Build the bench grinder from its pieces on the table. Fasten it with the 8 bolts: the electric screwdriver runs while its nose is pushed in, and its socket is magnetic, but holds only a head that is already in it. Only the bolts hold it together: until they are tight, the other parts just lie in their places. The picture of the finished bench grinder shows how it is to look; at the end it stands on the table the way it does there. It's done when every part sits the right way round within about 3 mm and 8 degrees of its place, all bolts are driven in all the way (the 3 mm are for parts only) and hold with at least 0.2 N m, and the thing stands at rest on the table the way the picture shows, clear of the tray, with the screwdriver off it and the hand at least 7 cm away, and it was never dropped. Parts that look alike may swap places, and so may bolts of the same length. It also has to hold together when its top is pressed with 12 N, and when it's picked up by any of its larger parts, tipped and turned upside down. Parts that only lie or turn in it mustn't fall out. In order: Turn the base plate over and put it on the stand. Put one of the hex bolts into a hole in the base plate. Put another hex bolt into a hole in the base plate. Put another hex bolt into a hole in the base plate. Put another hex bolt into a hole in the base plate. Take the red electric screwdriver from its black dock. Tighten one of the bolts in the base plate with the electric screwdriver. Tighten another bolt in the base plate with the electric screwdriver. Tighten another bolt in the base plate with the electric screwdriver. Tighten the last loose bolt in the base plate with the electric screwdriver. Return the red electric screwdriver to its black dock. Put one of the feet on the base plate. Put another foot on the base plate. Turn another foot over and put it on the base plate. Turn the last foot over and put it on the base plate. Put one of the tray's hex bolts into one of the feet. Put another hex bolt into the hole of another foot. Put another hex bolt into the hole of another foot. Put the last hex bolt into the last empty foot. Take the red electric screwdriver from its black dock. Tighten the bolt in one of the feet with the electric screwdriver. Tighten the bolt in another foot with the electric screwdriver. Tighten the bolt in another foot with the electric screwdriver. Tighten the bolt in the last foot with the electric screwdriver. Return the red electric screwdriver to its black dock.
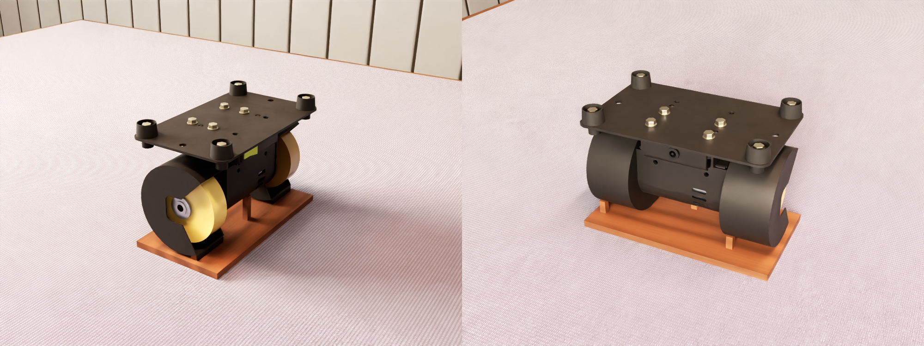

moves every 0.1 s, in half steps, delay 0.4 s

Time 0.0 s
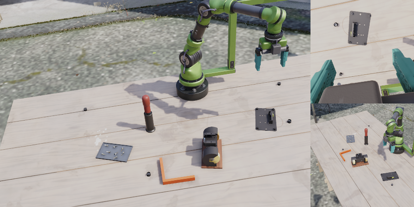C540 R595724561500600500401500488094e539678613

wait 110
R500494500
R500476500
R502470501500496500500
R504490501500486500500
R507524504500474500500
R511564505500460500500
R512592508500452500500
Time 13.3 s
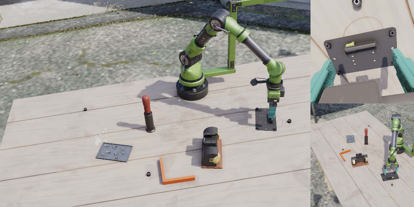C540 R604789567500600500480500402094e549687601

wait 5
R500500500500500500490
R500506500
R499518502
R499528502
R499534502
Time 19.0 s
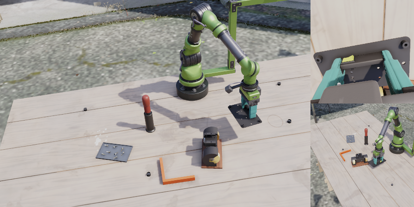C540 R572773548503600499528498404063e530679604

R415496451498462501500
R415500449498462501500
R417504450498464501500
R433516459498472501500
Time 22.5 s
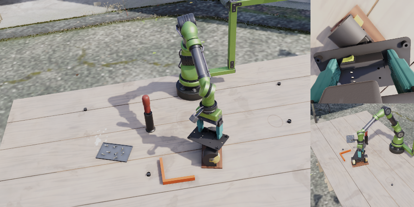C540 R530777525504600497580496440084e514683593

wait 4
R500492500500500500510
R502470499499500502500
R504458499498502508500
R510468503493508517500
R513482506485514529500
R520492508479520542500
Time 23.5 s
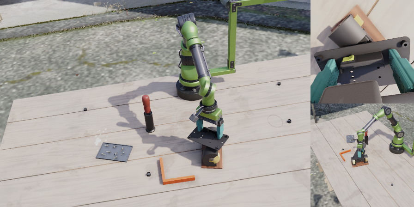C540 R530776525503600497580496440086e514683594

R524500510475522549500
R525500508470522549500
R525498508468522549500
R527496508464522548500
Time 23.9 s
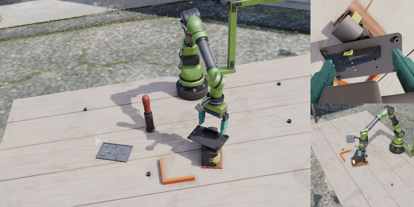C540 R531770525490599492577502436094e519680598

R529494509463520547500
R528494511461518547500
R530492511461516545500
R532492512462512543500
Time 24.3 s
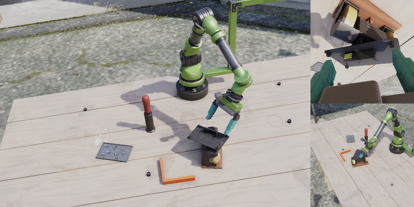C540 R538769527448582476559514421094e532681599

R528492511465510538500
R520494508475506528500
R511496504486504517500
R506498502494502506500
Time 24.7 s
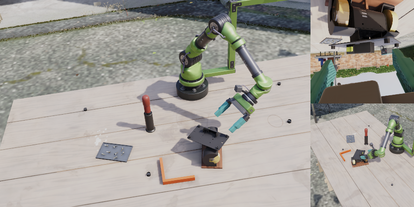C540 R544768530421550465544507411094e549689596

R500500500499500502500
hold
hold
R500500500500500500500
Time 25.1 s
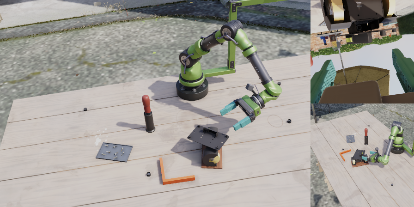C540 R548767531412528462539500408094e561697596

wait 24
R500500500500500500460
R500502500503498503460
R498504499510496507460
R495508496524492516500
R493512496539488524500
R491516495547486531460
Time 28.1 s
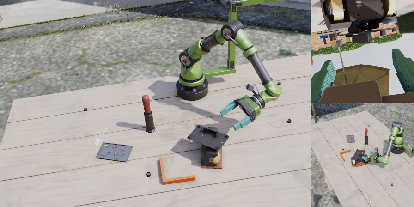C540 R548767531412528462540500408094e561698596

R491518495553486537460
R491518495557486538465
R491516495557488538500
R493516496557488538500
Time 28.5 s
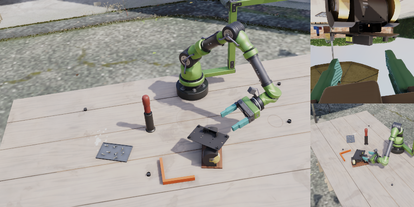C540 R547768530411525461544521413066e563699595

R493516496557490538500
R491516495557492538500
R493518496557494538500
R495516496550494534500
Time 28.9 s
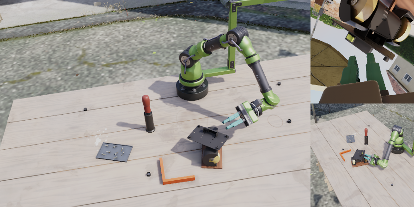C540 R545772529409516461539566436016e567705594

R494512498540496527500
R493506496526498516500
R493504489512500508500
R490502484
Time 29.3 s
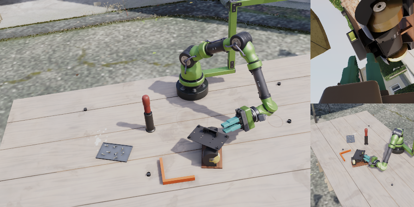C540 R543776528408507461518595475016e571711593

R489500482
R487498481
R485500481
R488500484
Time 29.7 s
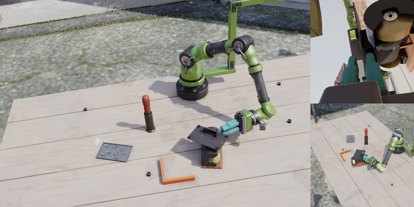C540 R542778527408503460505600496016e573714592

R493500489
R495500494
R499500498
hold
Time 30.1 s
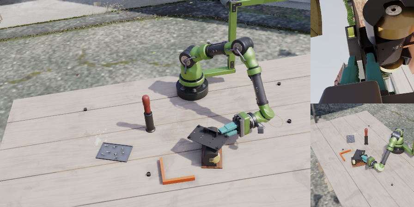C540 R539778523408503460505600496016e572715590

hold
hold
hold
hold
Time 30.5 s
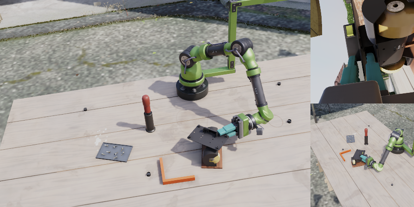C540 R538777522408503460505600496016e571715589

hold
hold
hold
R500500500500500500484
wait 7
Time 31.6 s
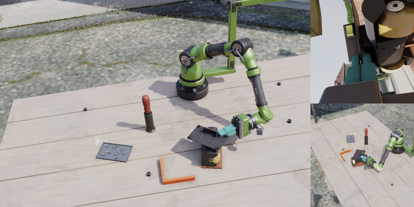C540 R538778522408503460505600496002e571715589

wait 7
R500498500
R498480499
R498460499
R500452500492500498500e484466512
R500452500485500495500
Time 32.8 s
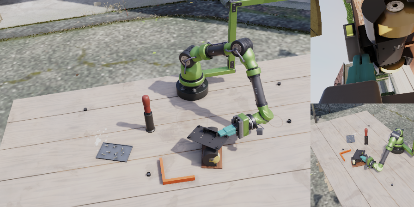C540 R538778522408503460505600496002e571715589

R500454500474502490500
R499456502461502484500
R499458502450502480500
R500460500442502476500
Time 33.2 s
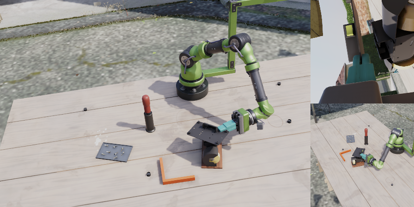C540 R538770522409504460508599492002e569710591

R501464502439502475500
R503466505439502475500
R503470505437502474500
R503472505437502474500
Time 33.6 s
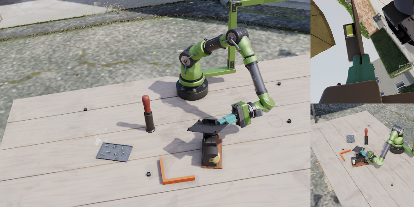C540 R538760522408503460520590461002e566704594

R502478507437502474500e488486505
R502484507437502474500
R502492507439502473500
R505498506437500472500
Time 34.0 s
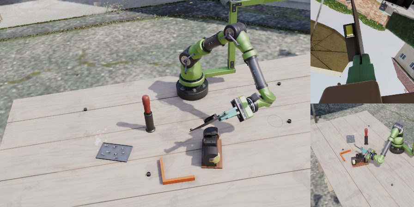C540 R538753523408503460534556425002e565700596

R504500507437502474500
R502502507437502474500
R503508505437500472500
R503516505437502472500
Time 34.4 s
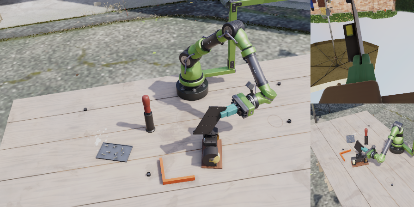C540 R539751524408502460540508409002e563698597

R504522507437502472500
R503524505437502472500e498510485
R501526504437502474500
R501528504437500474500
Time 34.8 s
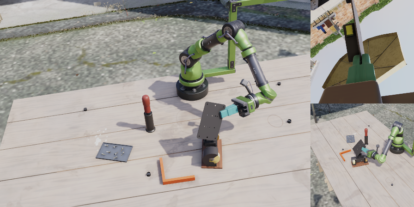C540 R540752525408502460535457417002e563698597

R501530504437500472500
R501534502441500474500
R502536501448500478500
R500536500457500483500
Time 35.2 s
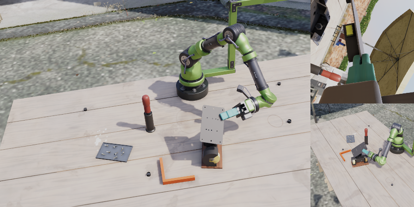C540 R540758527408501461522417448002e563700594

R498538499471500487500
R500538500483500493500
R500540500492500498500
R501542502496500499500
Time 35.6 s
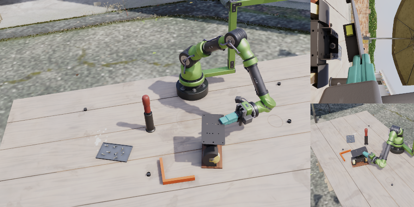C540 R540766527408501460505401487002e564704591

R499528502
R500508500
hold
hold
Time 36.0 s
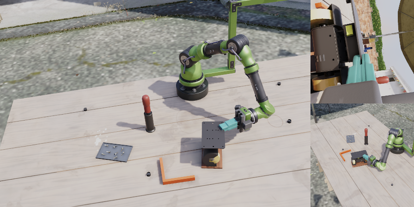C540 R540775527408501460500400498002e566710587

hold
hold
hold
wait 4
R500500500
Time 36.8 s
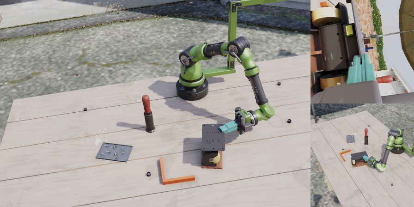C540 R540777527408501460499400498002e567712586

R497500503497498503500
R496502507497496503500
R496502507497494503500
R499500504497494503500
R499500502497494503500
R498502501497494503500
R498502501
R498500501498498501500
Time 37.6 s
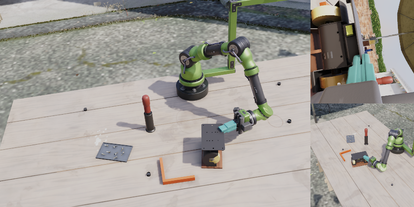C540 R540778528410499457501400500002e567712587

R499500502
R500500500
hold
hold
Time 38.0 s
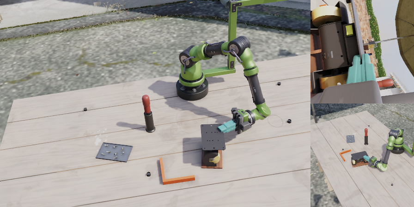C540 R539778529411497454502400501002e568712587

hold
hold
Re524504524
hold
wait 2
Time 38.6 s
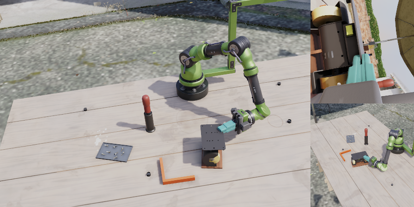C540 R539778529412497454502400502002e568712587

hold
hold
hold
hold
hold
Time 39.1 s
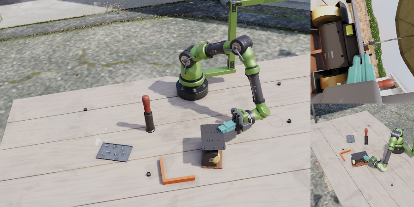C540 R539778529412497454502400502002e571713590

R500500500
R499500502
R498502501
hold
R496500499
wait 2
R499502498
hold
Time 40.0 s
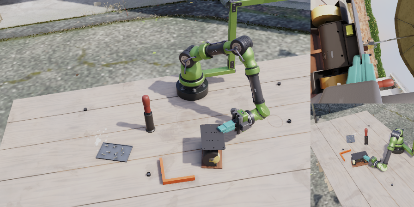C540 R539778529412496453503400503002e571713590

R499500498
hold
R498500499
hold
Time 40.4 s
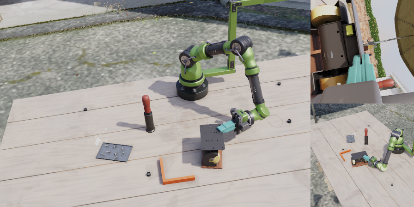C540 R539778529411496454503400503002e571713590

hold
R500500500
hold
R502500499
hold
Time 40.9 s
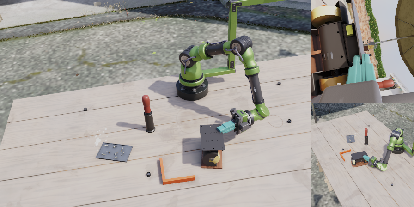C540 R538778528412497453503400502002e570713590

hold
hold
R499500502
hold
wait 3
